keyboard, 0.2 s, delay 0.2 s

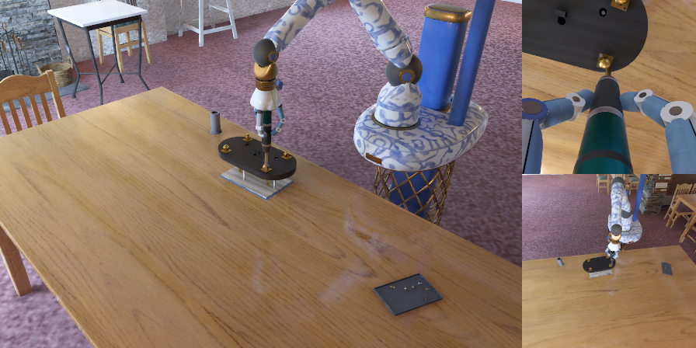R 17 681 1299, 2 100 6, 55 4 -84, 22, tips 0 -24 146, 16 10 146, -12 8 146. Base. Camera 933, 0 54 84, 100 0 0

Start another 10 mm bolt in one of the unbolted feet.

> r10 s1 x2
